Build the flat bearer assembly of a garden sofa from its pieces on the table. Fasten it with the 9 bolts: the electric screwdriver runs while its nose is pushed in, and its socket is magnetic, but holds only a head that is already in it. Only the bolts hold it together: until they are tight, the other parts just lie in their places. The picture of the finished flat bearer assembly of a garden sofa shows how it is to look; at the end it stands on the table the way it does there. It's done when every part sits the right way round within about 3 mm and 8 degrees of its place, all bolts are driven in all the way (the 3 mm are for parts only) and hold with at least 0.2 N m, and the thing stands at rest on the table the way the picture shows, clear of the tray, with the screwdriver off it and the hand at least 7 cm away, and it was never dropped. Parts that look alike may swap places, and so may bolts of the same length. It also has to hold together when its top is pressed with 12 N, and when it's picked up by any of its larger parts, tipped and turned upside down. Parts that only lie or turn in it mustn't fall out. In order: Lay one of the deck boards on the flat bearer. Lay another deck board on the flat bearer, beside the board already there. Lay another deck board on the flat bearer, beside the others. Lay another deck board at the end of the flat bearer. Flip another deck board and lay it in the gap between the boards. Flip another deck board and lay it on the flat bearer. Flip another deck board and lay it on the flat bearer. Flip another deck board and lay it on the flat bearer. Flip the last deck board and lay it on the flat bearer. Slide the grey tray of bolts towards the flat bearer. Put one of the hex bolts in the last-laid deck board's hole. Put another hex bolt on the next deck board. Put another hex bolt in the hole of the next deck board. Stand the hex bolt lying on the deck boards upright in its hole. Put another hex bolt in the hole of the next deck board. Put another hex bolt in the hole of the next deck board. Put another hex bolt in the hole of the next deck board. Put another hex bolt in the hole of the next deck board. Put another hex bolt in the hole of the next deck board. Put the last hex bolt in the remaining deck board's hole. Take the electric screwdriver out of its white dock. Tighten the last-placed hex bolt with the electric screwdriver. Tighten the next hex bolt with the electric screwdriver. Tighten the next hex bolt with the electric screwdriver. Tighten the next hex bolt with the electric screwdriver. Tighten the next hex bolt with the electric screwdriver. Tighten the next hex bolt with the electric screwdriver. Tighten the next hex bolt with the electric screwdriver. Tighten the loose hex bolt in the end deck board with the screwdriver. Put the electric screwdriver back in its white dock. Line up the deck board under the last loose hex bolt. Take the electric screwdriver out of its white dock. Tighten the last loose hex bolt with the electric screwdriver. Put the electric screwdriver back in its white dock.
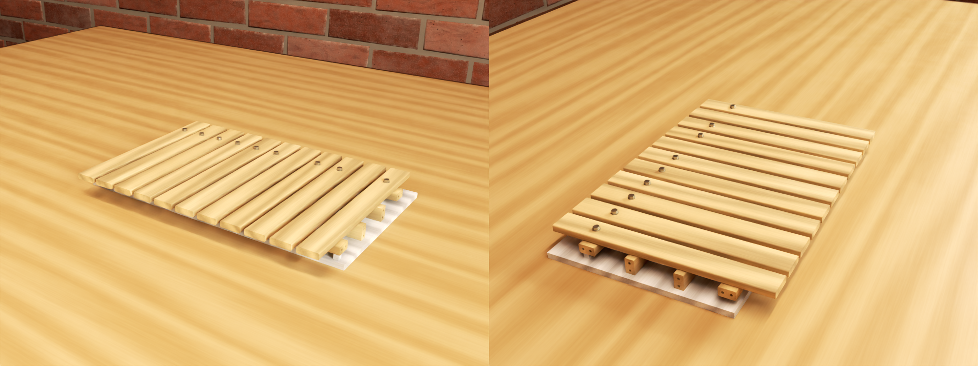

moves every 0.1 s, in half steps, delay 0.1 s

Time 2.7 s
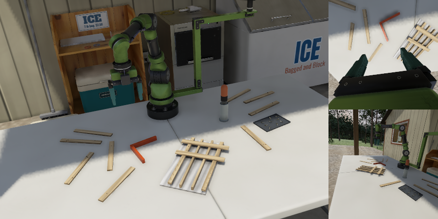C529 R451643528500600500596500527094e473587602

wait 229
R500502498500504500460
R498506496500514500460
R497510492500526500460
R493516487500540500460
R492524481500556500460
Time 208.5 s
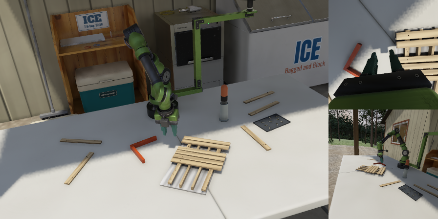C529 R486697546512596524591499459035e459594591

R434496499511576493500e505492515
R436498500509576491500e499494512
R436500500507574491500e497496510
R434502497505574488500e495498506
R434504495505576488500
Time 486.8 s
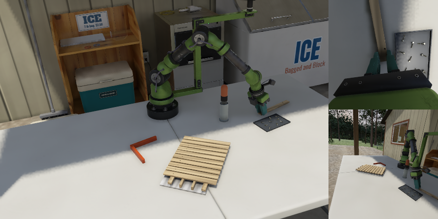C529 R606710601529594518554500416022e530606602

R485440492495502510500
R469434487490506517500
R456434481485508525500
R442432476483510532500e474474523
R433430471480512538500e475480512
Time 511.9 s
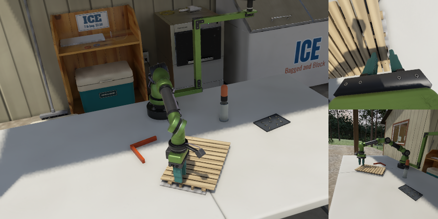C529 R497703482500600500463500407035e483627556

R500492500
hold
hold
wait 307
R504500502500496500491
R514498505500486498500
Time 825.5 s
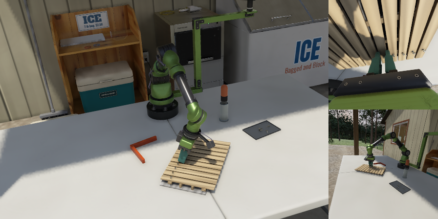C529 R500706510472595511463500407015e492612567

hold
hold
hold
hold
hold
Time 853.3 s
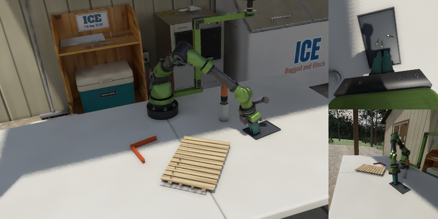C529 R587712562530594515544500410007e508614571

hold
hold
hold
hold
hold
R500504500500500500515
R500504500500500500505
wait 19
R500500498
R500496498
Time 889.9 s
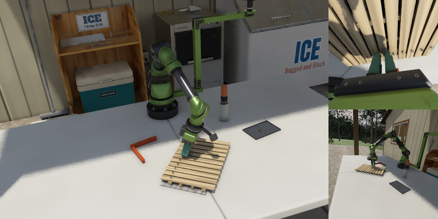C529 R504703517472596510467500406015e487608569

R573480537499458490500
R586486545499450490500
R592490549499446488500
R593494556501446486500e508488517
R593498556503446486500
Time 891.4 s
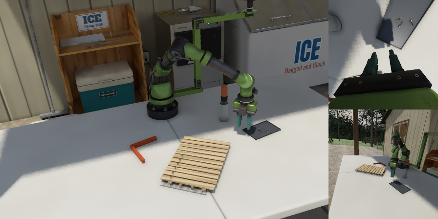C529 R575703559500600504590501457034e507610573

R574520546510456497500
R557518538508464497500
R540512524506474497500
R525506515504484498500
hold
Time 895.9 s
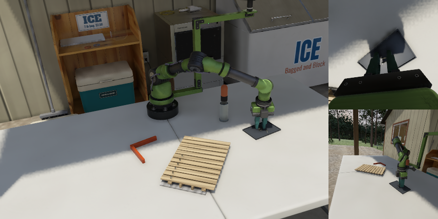C529 R595713571500599514600501497022e523626572

R500504500
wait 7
R500502500500500500497
hold
R500502500500500500497
R500502500500500500497
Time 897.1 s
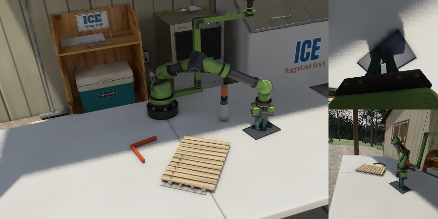C529 R595713571500599514600500497019e523626572

hold
R500502500500500500497
hold
R500502500500500500497
R500502500500500500497
R500502500500500500497
R500502500500500500497
R500502500500500500497
R500502500500500500497
R500502500500500500497
R500502500500500500497
R500502500500500500497
R500502500500500500497
R500502500500500500497
R500502500500500500497
R500500500500500500497
R500494500500500500497
R496486500500496500500e492498495
R492480497500490500500
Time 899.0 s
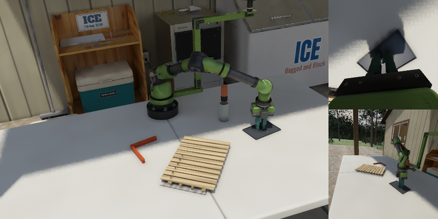C529 R595712571500599513600500497017e523625571

R484478494500480500500
R473478493500466500500
R463486488500456500500
R461500490500452502500
R465508490500458502500
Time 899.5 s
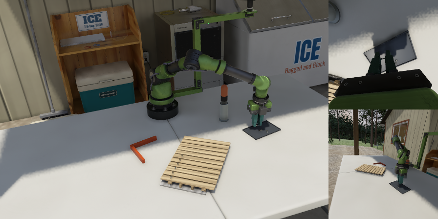C529 R588708568496599513597500526017e518622570

R475514493502470500500
R484516494502482500500
R492514497
R498510498
R500512498
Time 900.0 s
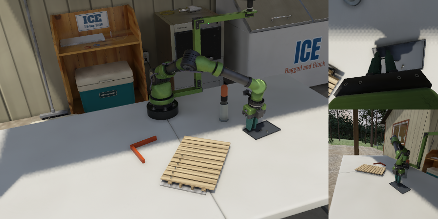C529 R583711567493599513589500545017e516622568

R502512498
R500508500
R500504500
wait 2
R500502500
R500502500498500500500
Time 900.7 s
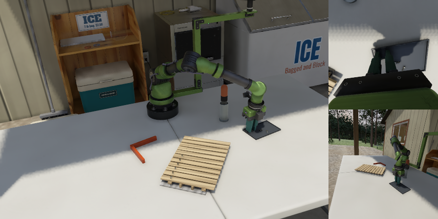C529 R583713567493599513590500545017e517624568

R500502500498500500497
hold
R500502500500500500497
hold
R500502500500500500497
R500502500500500500507
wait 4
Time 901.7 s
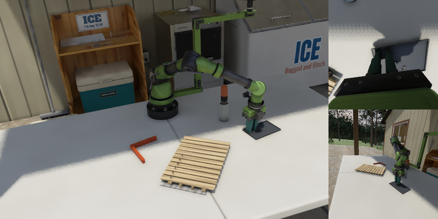C529 R583713567493599512590501544022e516623568

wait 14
R500500502
R500494502502500500500
R500484502504506500506
R498478500508516503500
R496478500516528506500e489508489
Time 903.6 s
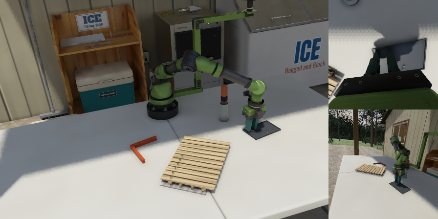C529 R583711567493599514591500542024e516623568

R494482499523540506496
R494486501532552505500
R496492504536560504500
R498496504538564500507
R500496502539564494500
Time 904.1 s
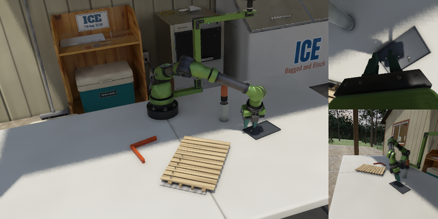C529 R582707568502591541600499497028e511626563

R500496498539566490500e425528462
R503496494538566486500
R503496492534564481500
R505496492530564477500
R503496490529562475500
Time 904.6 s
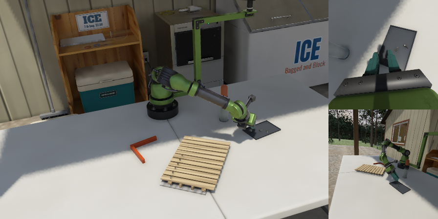C529 R582706566550567555575499434027e486634553

R501498488523556474500e407546487
R501498488516544480500
R501496492510530485500
R501498494505518490500
hold
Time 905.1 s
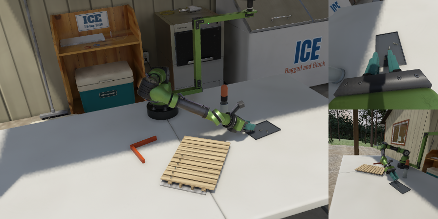C529 R583705564577550540547500412027e470642551

hold
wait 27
R500500500500500500484
R502502502
R502504502
R504508502
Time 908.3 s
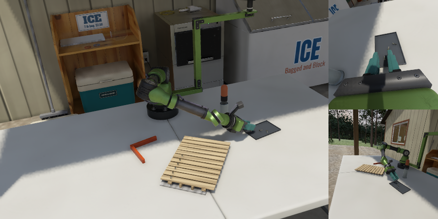C529 R583706564578549540545500411011e469644551

R506510501
R506508503
R506508503500502500500
R504510502
R502512500
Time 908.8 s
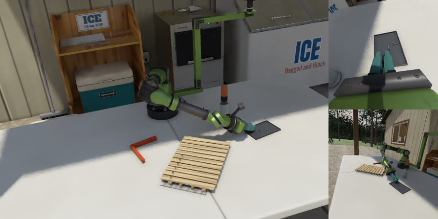C529 R584708565578549539545500411011e470645551

R500512500
R500510500
R498508500
R498506500
hold
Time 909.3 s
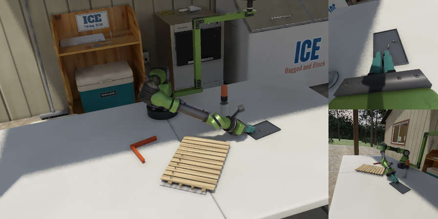C529 R584710565578549539545500411011e470647550

hold
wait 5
R500504500500500500497
hold
hold
hold
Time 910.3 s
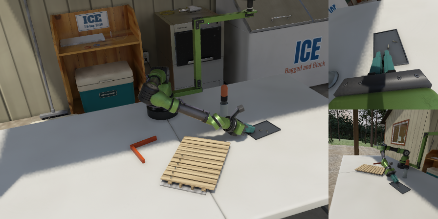C529 R584710565578548539545500411011e470648550

hold
R498504500500500502497
hold
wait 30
R500500498
R498492498
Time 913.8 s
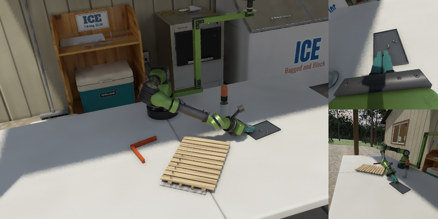C529 R584710565578548539545500411006e470647550

R490482495498502504500
R481474492497506508500
R461468484495512514500
R444466476494516518500
R427470469492522523500
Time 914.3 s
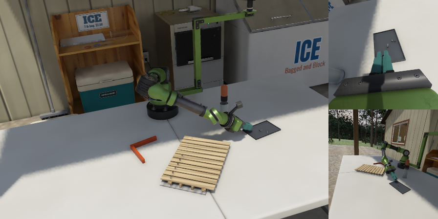C529 R580705562577554534540500408006e467637553

R415476463491526529500e474392564
R409480461493526531500
R407482461493526533500
R405486460495526534500
R404490458497526534500
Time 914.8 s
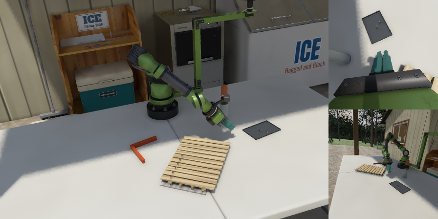C529 R554698551563577510515500401006e462604575

R403492460499528534500e521442566
R401494464501528534500
R401496466503528534500
R403496464505526535500
R403502464507526535500
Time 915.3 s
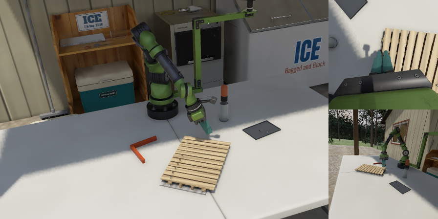C529 R530696542539592497491501400006e467593589

R405506466507528535500
R414508471507524531500e513500495
R426506477507520527500
R447506485506516519500
R469504491503510512500
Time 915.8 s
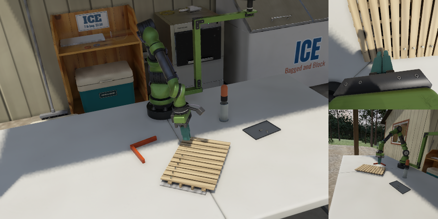C529 R505697533510599497467501406006e473592590

R484502494
hold
hold
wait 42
R502504500502500504500
R506506499505500511500
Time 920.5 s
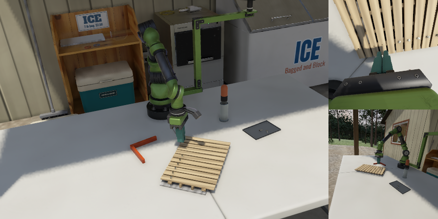C529 R501698532504600498463500407006e474592589

R515510495508500519500
R521514492511500527500
R521516490513500531500
R521514490513500531500
R517512494508500525500
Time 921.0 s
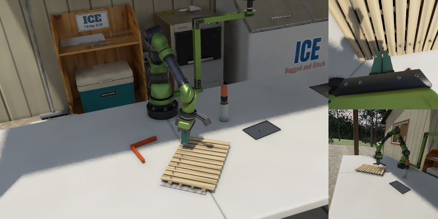C529 R505701530482598508463501407006e485599578

R510512497504500517500
R506510499
R502508498
R500508498500500500500
R500510500
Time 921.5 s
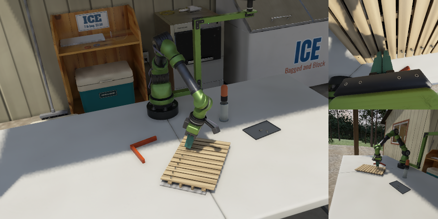C529 R508704530472595511463500407006e489603575

R500508500
R500504500
R500504498
hold
hold
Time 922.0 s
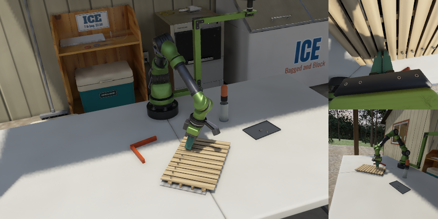C529 R508705529472595511463500407006e489603574

hold
hold
hold
hold
hold
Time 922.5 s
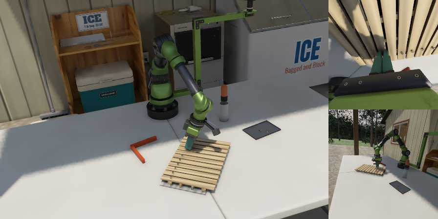C529 R508705529471595511463500407006e489603574

R500502500
R500498500
hold
R500496500
R502498502
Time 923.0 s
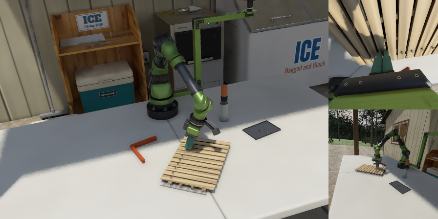C529 R508705529472595511463500407006e489603574

hold
R500504502
R500506500
R500506500
hold
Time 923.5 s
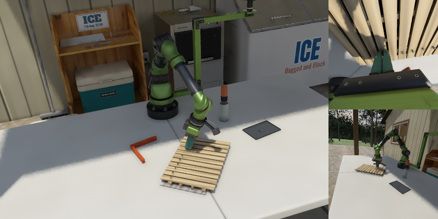C529 R508705530472595511463500407006e489603574

hold
hold
hold
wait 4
R500502500e492502497
R500500500
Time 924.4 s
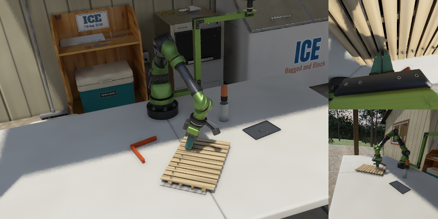C529 R508705530471595511463500407006e489603574

R498498500
hold
hold
R500502498
R500504498
R500504500
